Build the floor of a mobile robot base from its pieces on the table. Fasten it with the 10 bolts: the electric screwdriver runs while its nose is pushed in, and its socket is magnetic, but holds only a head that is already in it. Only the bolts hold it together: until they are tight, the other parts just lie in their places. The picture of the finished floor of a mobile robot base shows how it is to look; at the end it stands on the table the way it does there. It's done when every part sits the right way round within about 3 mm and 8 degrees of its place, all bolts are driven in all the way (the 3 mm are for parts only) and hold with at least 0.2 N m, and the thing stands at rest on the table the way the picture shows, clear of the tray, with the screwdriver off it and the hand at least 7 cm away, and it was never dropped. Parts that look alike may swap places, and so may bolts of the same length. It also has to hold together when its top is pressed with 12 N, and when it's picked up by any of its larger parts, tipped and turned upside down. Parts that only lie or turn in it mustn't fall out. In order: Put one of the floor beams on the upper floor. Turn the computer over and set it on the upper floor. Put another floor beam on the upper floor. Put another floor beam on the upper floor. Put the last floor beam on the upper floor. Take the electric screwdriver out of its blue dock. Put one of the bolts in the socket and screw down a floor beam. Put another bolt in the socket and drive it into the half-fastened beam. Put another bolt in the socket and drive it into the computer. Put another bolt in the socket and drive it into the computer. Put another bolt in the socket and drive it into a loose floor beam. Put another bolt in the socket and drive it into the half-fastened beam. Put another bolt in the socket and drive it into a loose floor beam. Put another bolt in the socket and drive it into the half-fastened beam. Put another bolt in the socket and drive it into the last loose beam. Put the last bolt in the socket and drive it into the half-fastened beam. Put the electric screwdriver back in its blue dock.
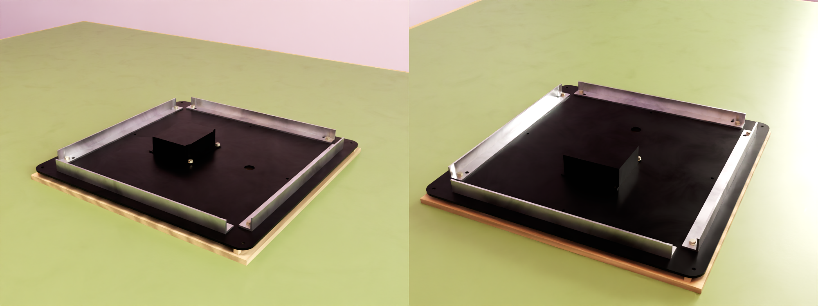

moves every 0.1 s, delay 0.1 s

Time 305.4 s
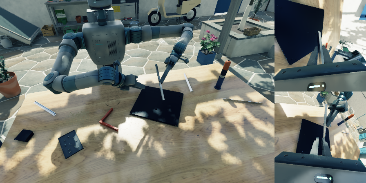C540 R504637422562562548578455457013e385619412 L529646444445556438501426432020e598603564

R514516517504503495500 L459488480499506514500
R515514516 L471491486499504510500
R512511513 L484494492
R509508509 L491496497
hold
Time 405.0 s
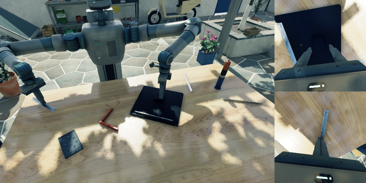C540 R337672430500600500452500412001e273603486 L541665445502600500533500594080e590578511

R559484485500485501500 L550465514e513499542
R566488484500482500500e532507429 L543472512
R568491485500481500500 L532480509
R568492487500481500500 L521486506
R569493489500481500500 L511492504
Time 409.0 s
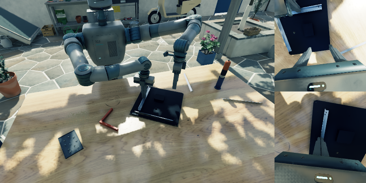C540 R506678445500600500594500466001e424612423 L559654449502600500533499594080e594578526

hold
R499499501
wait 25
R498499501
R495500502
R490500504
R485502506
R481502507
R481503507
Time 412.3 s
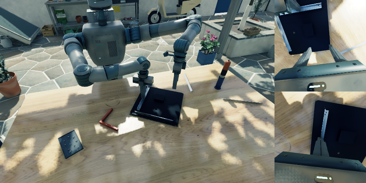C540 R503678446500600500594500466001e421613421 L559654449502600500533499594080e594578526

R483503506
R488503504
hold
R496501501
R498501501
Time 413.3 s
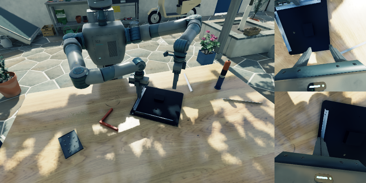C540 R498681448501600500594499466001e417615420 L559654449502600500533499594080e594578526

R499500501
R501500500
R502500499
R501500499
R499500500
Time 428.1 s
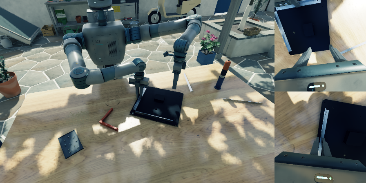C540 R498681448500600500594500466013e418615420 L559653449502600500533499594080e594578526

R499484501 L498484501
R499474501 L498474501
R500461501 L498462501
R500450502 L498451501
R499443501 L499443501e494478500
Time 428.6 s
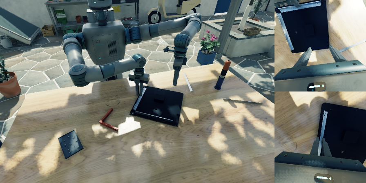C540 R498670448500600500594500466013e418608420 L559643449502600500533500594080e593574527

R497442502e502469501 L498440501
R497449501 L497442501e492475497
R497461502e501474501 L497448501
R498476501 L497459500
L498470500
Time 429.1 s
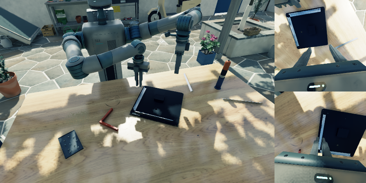C540 R498651448500600500594500466013e418596420 L558620449502600500533500594080e591565527

L498482501
hold
L499495501
hold
R499499501
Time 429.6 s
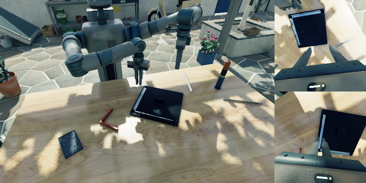C540 R498650448500600500594500466013e419595420 L558616449502600500533499594080e590563526

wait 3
R499499501
hold
hold
B500503500
B500508500
B500516500
B500523500
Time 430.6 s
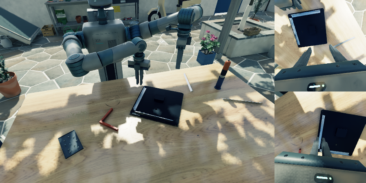C540 R500650449500600500594500466013e422595421 L561616450502600500533499594080e593563527

B500530500
B500537500
B500543500
B500548500
B500553501
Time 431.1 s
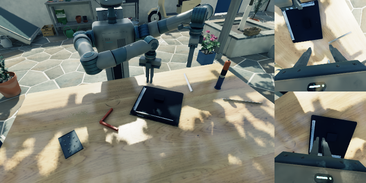C540 R521650454500600500594500466013e442595426 L581616455502600500533499594080e613563532

B500558501
B500561501
B500564500
B500566500
B500568500
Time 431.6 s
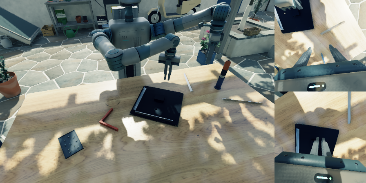C540 R553650462500600500594500467013e474595434 L613616463502600500533499594080e645563540

B500568501
B500568501
B500566500
B500565500
B500562501
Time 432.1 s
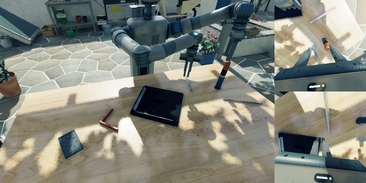C540 R588650471500600500594500467013e509595442 L648616472502600500533499594080e680563549

B500559501
B500555500
B500550500
B500544500
B500538500
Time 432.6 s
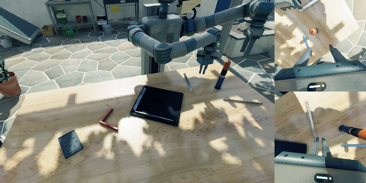C540 R616650478500600500594500467013e536595449 L676616479501600500533499594080e707563556

B500532500
B500526500
B500519500
B500511500
hold
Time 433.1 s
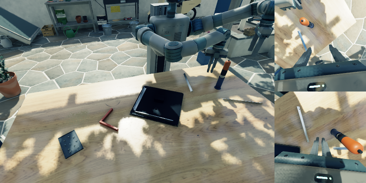C540 R628650481500600500594500467013e548595452 L688616483501600500533500594080e720563559

hold
hold
hold
hold
hold
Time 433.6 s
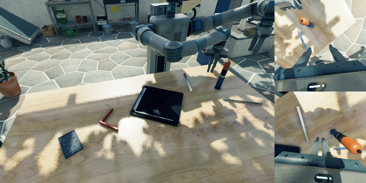C540 R628650481500600500594500467013e549595452 L688616482502600500533499594080e720563560

hold
hold
hold
hold
hold
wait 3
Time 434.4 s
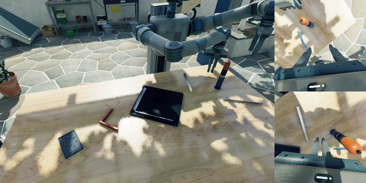C540 R628650481500600500594500467013e549595452 L688616482502600500533499594080e720563560

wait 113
R498499501
R497500502502499499500
R494502504504498498521
R490505507508497497500
R486508511511496496500
R482511514515494495500
R479514516519493494500
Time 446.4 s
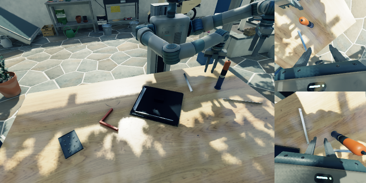C540 R625652483503600509596500470034e542601449 L688616482502600500533499594080e720563560

R477514517521492494500
R475514517522492495500
R474513518522492495500
R474513518522492495500
R473514518523492496500
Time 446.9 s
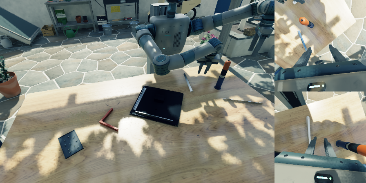C540 R615658490508592538598500481034e528619447 L688616482502600500533499594080e720563560

R473514517523492497500
R473514517523492497500
R474514516522492498500
R476516515520492498500
R479517513518493499500
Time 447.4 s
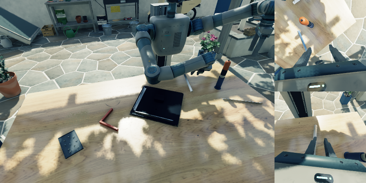C540 R605665496505575566600500492034e518636450 L688616482502600500533499594080e720563560

R484518511514495499500
R489517508510496500500
R493514505
R497510503
hold
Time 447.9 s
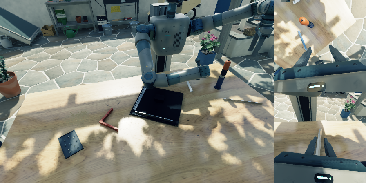C540 R599672499501563578600500499034e515645453 L688616482502600500533499594080e720563560

hold
hold
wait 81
R498501501
R498504501
R498509501
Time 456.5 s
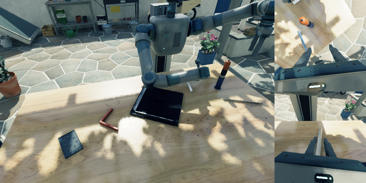C540 R599673500501563578600500499034e515645453 L688616482502600500533499594080e720563560

R499514501
R499517500
R499519500
R498519500
R498517501
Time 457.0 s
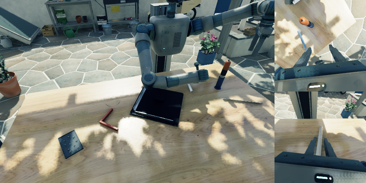C540 R599679500501563578600500499034e515649455 L688616482502600500533499594080e720563560

R498512501
R499508501
hold
hold
hold
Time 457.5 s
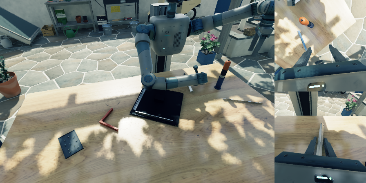C540 R599684500501563578600500499034e515650455 L688616482502600500533499594080e720563560

R499499501500500499466
hold
hold
R499499500500500500500
hold
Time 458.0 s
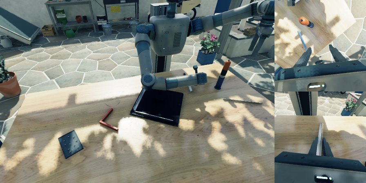C540 R599684500501563578600500499020e514651455 L688616482502600500533499594080e720563560

hold
R499499501
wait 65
R499496501 L497499501
R499492501 L495499500499499501460
R499484501 L490498499498498501460
R499477501 L485497498497497502460
R499470499500501502500 L480497497497496503466
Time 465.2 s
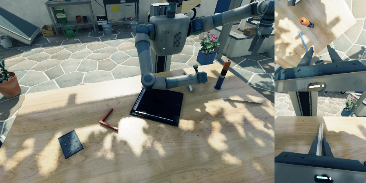C540 R599681500501563578600500499020e514649455 L686616482501600499532501595040e720563560

R499467497500503504500 L477497496496495503500
R499468493499507507500 L475498495496495504500
R499473490499510510500 L474499494495495504500
R499477486499513513500 L473499493495495504500
R499481484499515516500 L473498493495494504500e497495496
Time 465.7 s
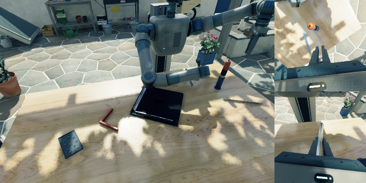C540 R599669497502564577599508491020e515641451 L677616480497600493525508597013e719562558

R499483483499516517500 L473497493495494504500
R499484483500517518500 L472496494495495504500
R499485483501517517500 L473496495494495504500
R499484484502517517500 L473497495494495504500
R499484484503517517500 L473497494494494504500
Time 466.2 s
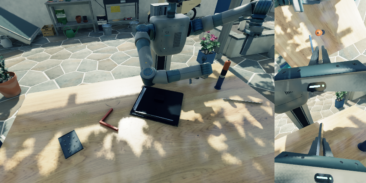C540 R599662490504565576590532469020e513632448 L667615476492599485517516597013e718560557

R500483484503517518500 L473497494495495503500
R499483483504517518500 L473497494495495503500e495493494
R499482482505517517500e498480495 L473497495495495503500
R499482483506517516500 L474497496494494504500
R499482484507517516500 L473497496494494503500
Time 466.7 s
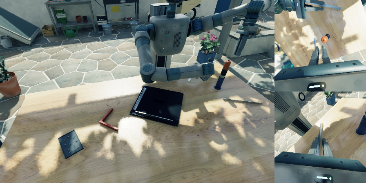C540 R599656483506562578569554452020e512625446 L656614474490597477508524597013e716557555

R500483485508517516500 L474497495494494503500
R501483484509517516500 L474497495494495503500
R501483483509517515500 L474497494494495503500
R501483483510517515500 L474498494494495503500
R500482483510517514500 L474497493494495503500
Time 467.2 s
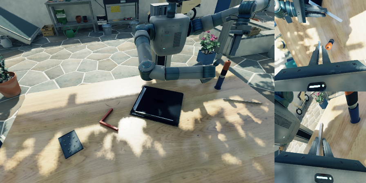C540 R600649476513555583541573446020e510620445 L646613471488594468500532595013e714554552

R500481483511517513500 L474497494494495503500e491490490
R500481484512517513500 L475497494494495503500
R501481485513517512500 L475497494494495502500
R501481484514517512500 L475497494494494502500
R500480484514517511500 L474497494494494502500
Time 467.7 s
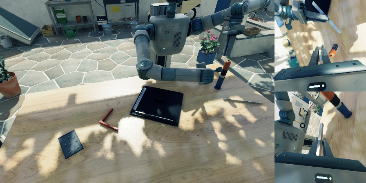C540 R601642469524544587513587452020e506619444 L636613468488591460491540591013e710550548

R501480483515517510500 L474498494494495502500
R502481484515517509500 L474498494494495502500
R502481484516517509500 L474498495494495502500e485486485
R502481483516517508500 L474497495494495502500
R501481482516517508500 L474497495494495502500
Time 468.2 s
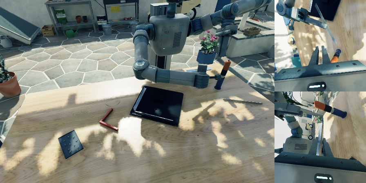C540 R602634462539530587490595471020e500619445 L626612465489587451483547587013e704544542

R501481481517517507500 L475497495494495502500
R502481481517517506500 L476498494494495502500
R503481482517517504500 L478499493494495501500
R503482484515515503500 L480503491495495501500e480491481
R502485486513513502500 L483507490496496501500
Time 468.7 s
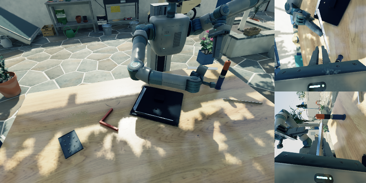C540 R603626454557515581477597498020e492621446 L617612462491582444476553581013e697539535

R502488490510510502500e488502502 L488512488497498501500
R501492493507507501500 L493514488
R501495497 L496512490
L498509493
hold
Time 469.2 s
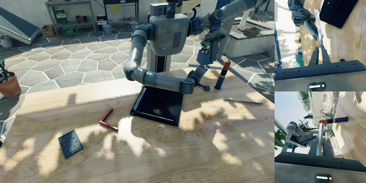C540 R604623450566507575476596512020e488622446 L613617457492580441473555579013e693540529

hold
hold
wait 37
L499501499
L498503498501500500500
L497507495502500500500
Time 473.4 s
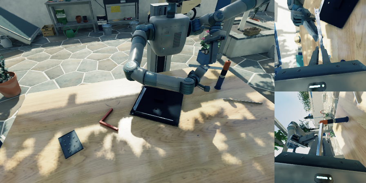C540 R604623450566507575476596512020e488622446 L612618456492580441473556579013e693541527

L497511492
L498513491502500499500
L498513491
L499510493
L499506495
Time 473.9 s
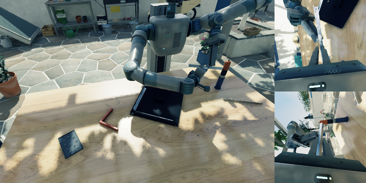C540 R604623450566507575476596512020e488622446 L612623453492582443474553580013e692543523

L499503498
Le499500498
hold
hold
hold
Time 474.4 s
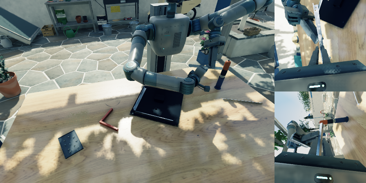C540 R604623450566507575476596512020e488622446 L611624451492582443474554580013e691544522

L499499501500500500487
hold
hold
R500499501
R500499501501501501500
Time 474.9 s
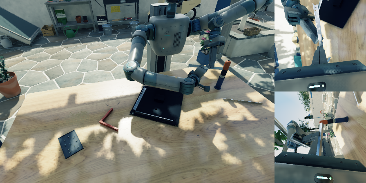C540 R604623450566507575476596512020e488622446 L611624451492582443474553581001e691543522

hold
L500499501
hold
L500499501499500500500
hold
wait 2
